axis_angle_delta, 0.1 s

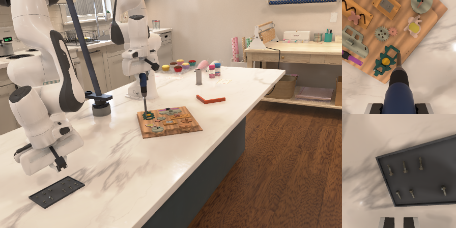R 371 -589 70, 8 23 -97, -41 -88 -25, 10. L 316 -17 227, 1 -1 -100, -21 -98 0, 35. Camera 1167 -1151 567, -50 80 -35, 86 51 -6

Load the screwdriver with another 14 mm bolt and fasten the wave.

right position: -1.1 -4.2 -0.6; rotation: -0.65 0.09 0.75 13.0; gripper: 1.0
left position: 0.0 0.0 0.1; gripper: 2.5
